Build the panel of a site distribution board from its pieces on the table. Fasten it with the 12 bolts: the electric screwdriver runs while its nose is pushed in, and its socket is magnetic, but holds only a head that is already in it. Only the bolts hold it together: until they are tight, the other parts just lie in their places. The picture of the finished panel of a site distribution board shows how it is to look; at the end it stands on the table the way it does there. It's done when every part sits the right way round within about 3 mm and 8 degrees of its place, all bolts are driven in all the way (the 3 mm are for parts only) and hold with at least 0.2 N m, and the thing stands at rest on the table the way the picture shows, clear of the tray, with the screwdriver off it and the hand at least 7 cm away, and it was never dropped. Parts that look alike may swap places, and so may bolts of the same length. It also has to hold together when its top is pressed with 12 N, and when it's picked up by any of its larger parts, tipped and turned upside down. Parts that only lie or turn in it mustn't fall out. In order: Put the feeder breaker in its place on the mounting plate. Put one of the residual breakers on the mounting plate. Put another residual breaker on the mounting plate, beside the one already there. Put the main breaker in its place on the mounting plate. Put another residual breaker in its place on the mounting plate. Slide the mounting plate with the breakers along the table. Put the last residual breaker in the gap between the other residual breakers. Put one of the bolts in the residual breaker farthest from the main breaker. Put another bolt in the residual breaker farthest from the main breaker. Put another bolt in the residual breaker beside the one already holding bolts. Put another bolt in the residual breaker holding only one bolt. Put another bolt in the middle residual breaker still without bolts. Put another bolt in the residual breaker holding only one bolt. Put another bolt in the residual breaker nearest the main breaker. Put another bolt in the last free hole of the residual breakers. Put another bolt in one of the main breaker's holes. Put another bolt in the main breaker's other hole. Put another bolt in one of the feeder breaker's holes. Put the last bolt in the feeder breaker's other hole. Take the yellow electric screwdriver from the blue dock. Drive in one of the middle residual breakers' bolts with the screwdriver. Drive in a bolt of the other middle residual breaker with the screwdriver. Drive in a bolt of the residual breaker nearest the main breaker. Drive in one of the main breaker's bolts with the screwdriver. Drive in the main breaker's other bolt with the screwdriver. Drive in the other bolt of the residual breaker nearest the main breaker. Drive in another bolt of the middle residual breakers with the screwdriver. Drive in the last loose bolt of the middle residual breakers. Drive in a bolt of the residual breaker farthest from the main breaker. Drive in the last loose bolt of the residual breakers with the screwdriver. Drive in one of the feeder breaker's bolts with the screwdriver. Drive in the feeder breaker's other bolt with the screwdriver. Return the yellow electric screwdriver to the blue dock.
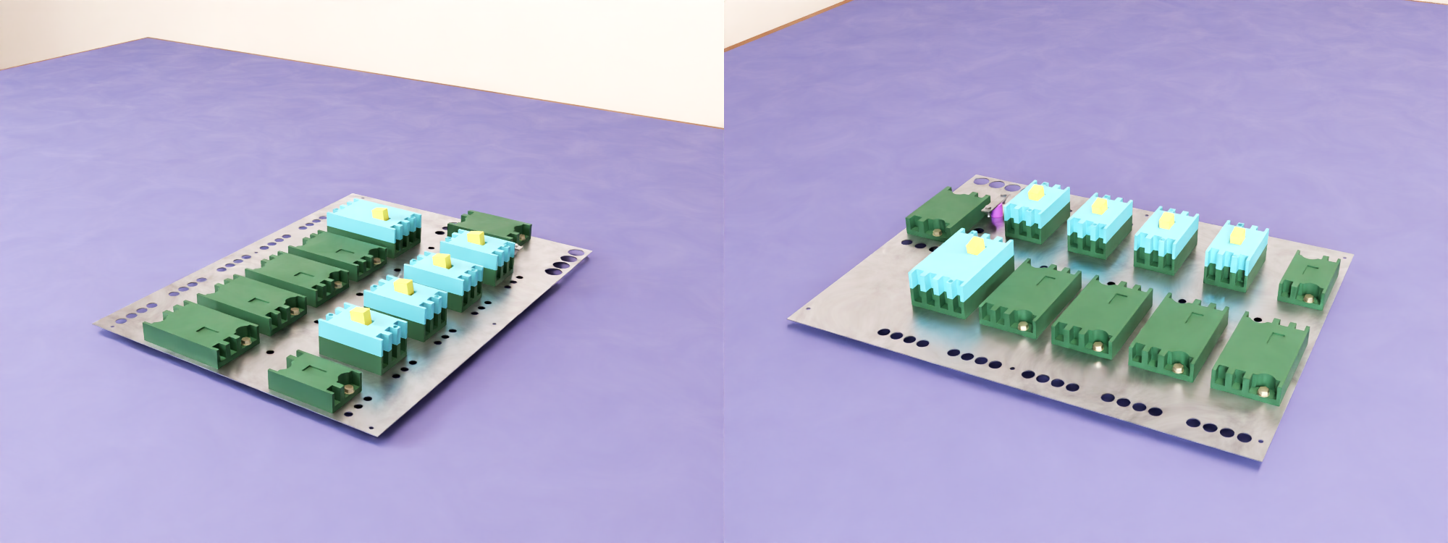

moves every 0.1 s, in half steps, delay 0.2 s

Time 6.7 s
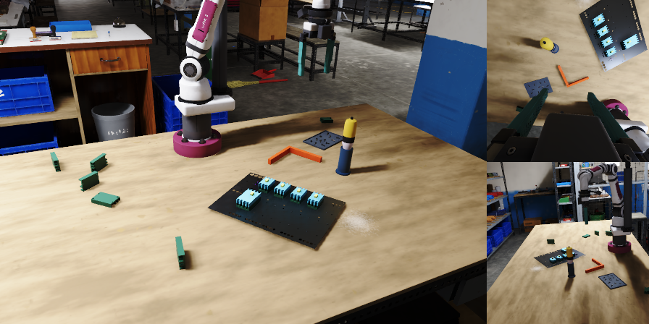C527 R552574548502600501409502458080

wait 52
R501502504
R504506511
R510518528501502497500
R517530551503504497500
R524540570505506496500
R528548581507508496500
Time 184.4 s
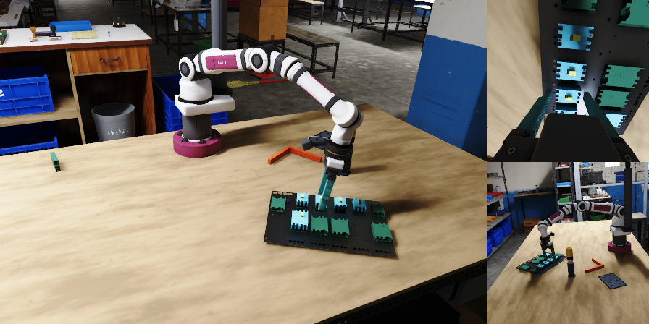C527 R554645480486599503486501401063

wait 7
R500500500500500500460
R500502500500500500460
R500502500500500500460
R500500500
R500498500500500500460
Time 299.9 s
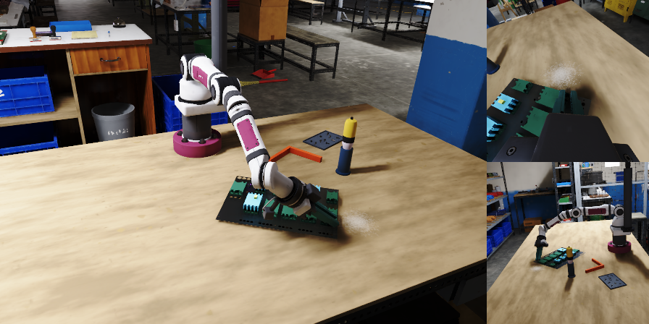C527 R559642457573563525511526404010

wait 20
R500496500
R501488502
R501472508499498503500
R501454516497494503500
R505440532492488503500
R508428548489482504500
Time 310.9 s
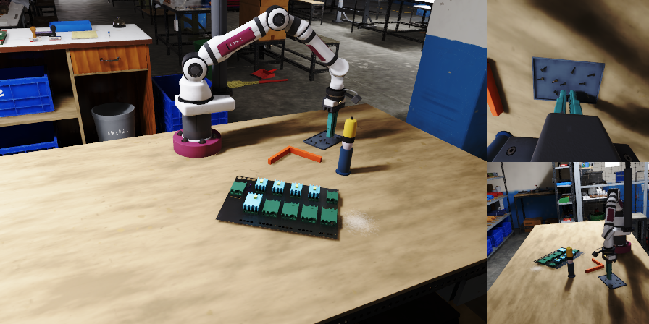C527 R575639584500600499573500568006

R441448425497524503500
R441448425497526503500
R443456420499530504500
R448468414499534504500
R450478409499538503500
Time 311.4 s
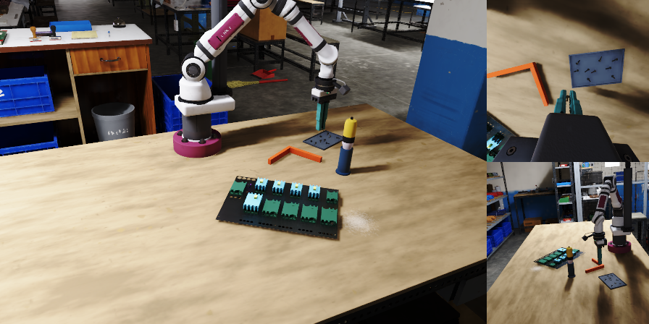C527 R561626567500600499585500552006

R451488405499542503500
R452498402497542503500
R455508405497542503500
R467524408499540503500
R479540408498538501500
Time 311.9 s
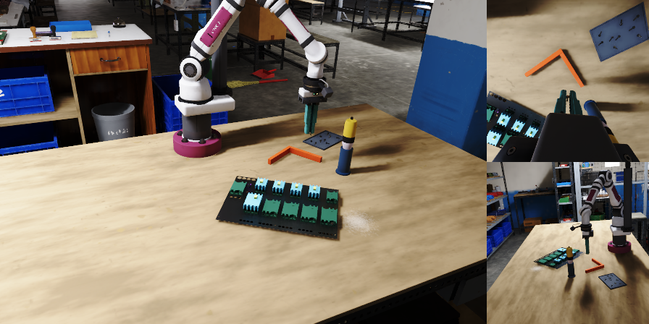C527 R548623542499600500598501518006

R491552410496534501500
R498560412496532501500
R501560422498526501500
R500554439497520499500
R501542460497512499500
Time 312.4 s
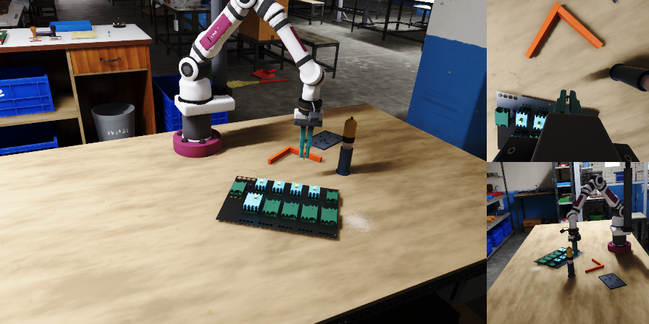C527 R545635519498600501599502486006

R501526477497506499500
R501514489
hold
hold
hold
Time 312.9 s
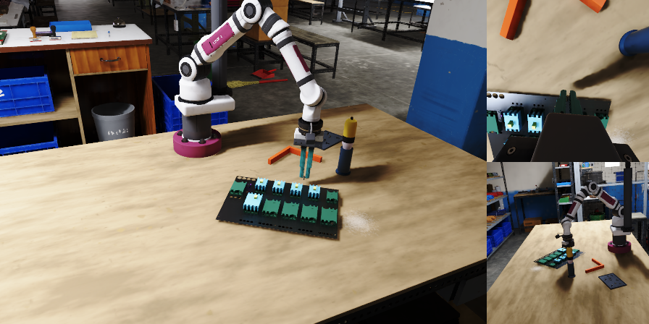C527 R545643511498600500598502478006

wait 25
R499502496
R497506492500502500500
R496510489500504500500
R497512486
R498512488498502501500
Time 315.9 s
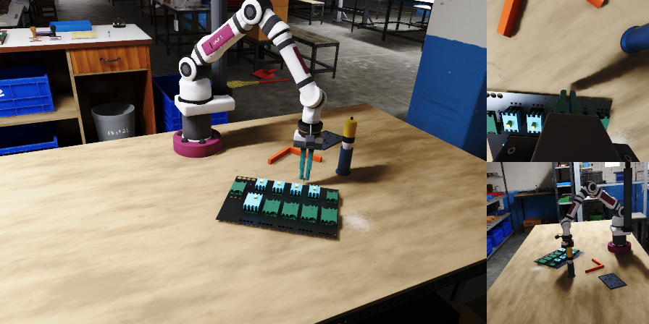C527 R544645510498600501597502477006

R497510492
R499506496
hold
hold
hold
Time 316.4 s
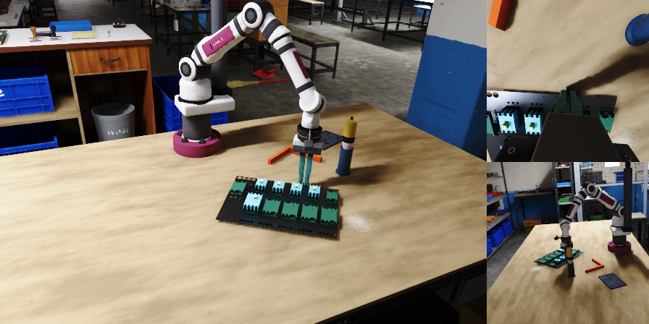C527 R544647508498600500597502476006

hold
hold
R500500500500500500514
R500500500500500500504
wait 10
R500500500498500501500
R502502499492498501500
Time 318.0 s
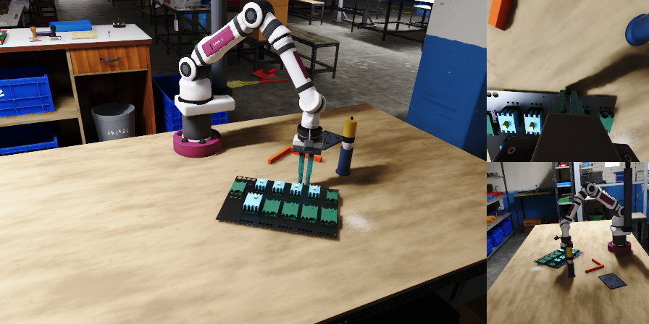C527 R544647508498600500597502476010

R502502499479498505500
R501500502467496509500
R501500502461496509500
R500502500456498508500
R500502500460500507500
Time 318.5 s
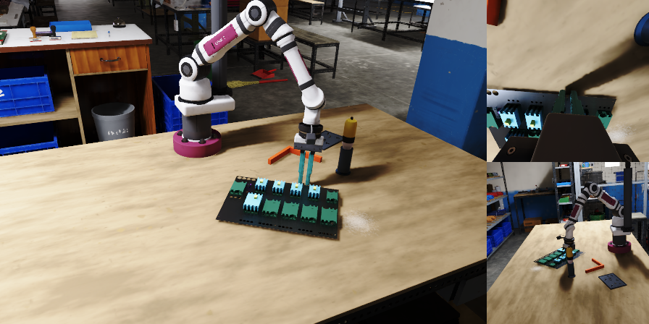C527 R544647508493596474598501478010

R500502500467500507500
R499500498475500506500
R499500498484500503500
R497500499492502501500
hold
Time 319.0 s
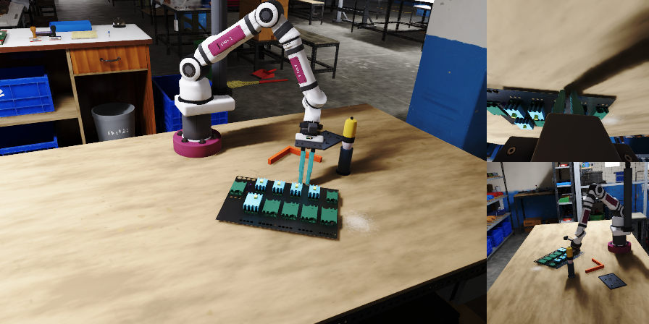C527 R544648508488587452598501478010

R500500500500500500500
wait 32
R500500500500500500490
hold
hold
hold
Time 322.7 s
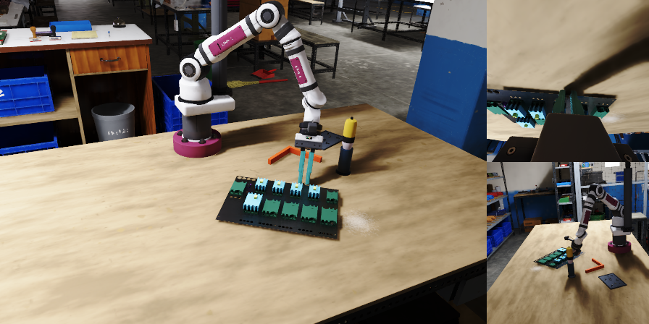C527 R544648508488587451598501478010

hold
hold
hold
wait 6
R500496500
R499488498
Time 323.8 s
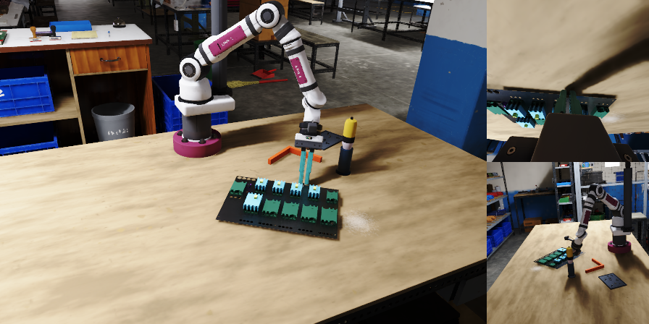C527 R544648508488587451598501478006

R499474492504504492500
R501460483511510484500
R501446470521518474500
R501440460528526465500
R500444451534530457500
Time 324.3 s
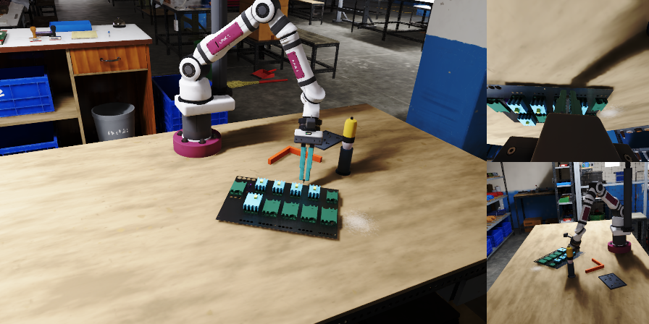C527 R544641506494590457596494473006

R501454447537532454500
R501468447539534453500
R502482449540534455500
R502496449542532454500
R502508451542530454500
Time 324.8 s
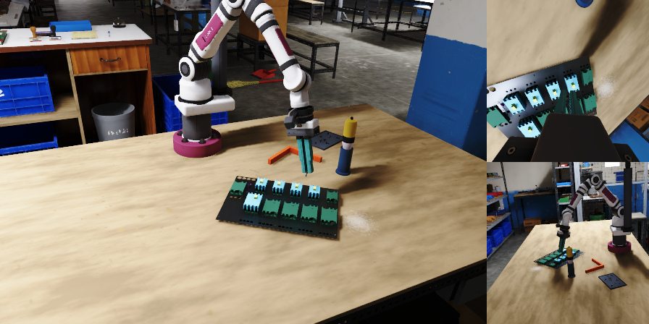C527 R544629492524596487576473440006

R501524453542530456500
R498538456542526461500
R497544467533520468500
R499540479522514478500
R501530491513508487500
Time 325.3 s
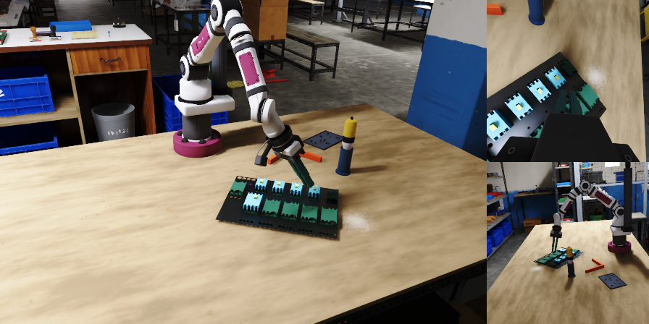C527 R544634480558580512547479414006

R502518499
R501508502
hold
hold
hold
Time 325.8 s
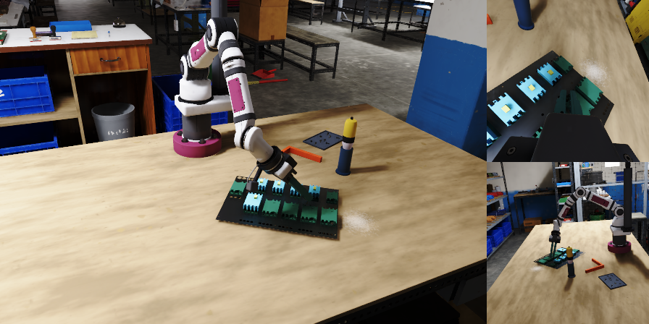C527 R544640477565574515540482410006

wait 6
R500504500
R500506500
R500510500
R500514500
R500512500
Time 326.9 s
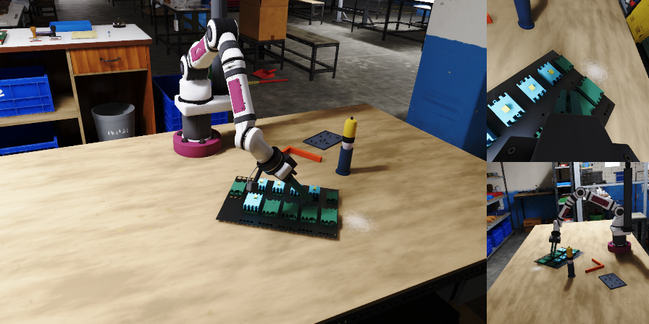C527 R544640478565574515541482410006

R500510500
hold
R500504500
hold
hold
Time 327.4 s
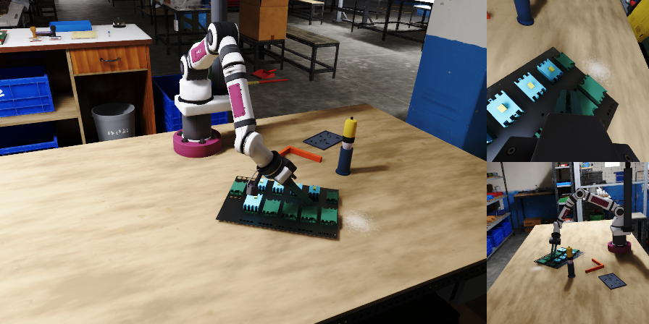C527 R544643478565574515541482410006

hold
hold
hold
R500498500
hold
R500498500
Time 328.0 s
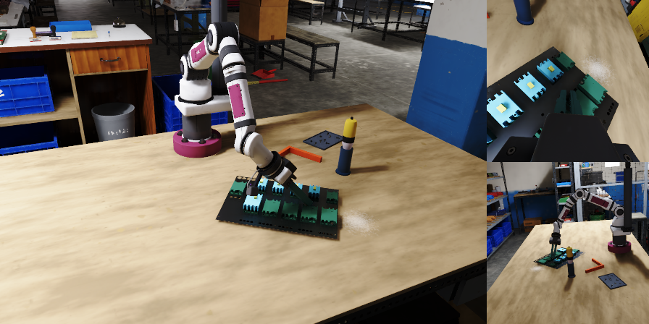C527 R544643478565574515541482410006

R500498500500500500514
R500498500500500500504
R500500500
hold
hold
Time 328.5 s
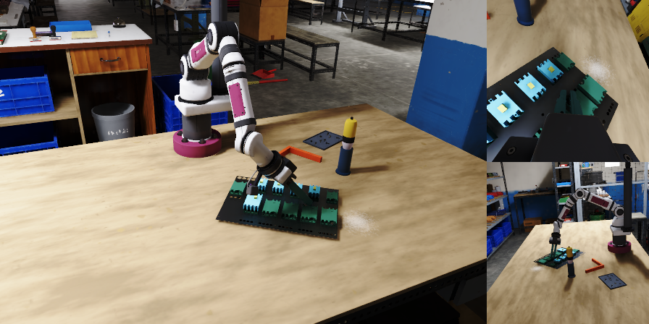C527 R544643478565574515541482410006

hold
hold
hold
hold
hold
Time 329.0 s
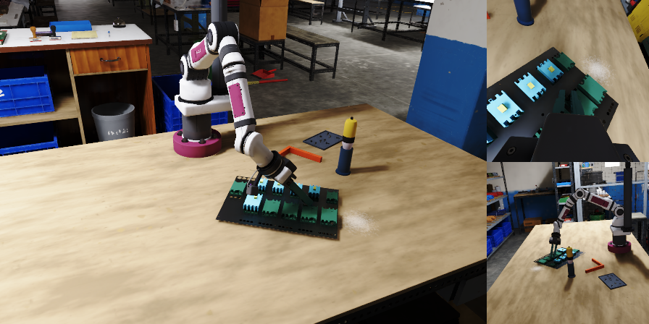C527 R544643478565574515541482410010

hold
hold
hold
hold
hold
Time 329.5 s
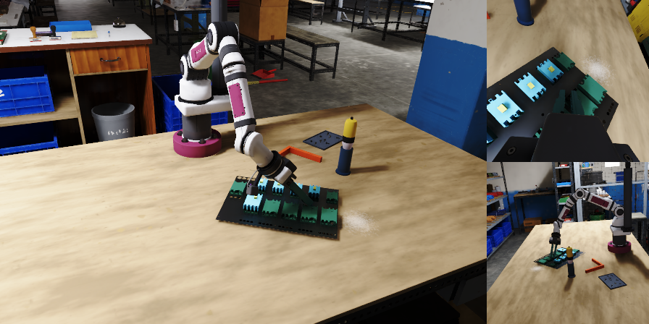C527 R544643478565574515541482410010

hold
hold
hold
hold
hold
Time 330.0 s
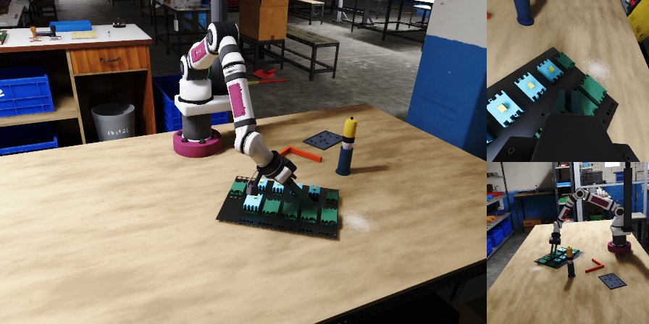C527 R544643478565574515541482410010

hold
hold
hold
hold
hold
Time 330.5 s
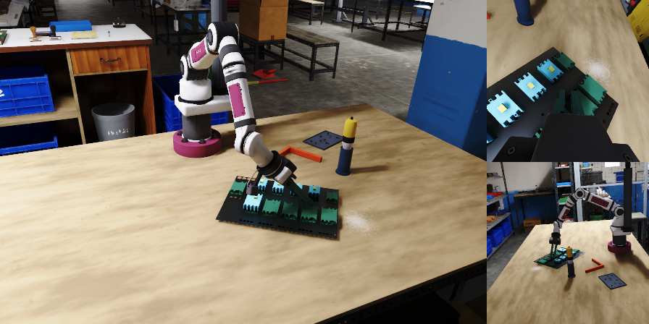C527 R544643478565574515541482410010

hold
hold
hold
hold
hold
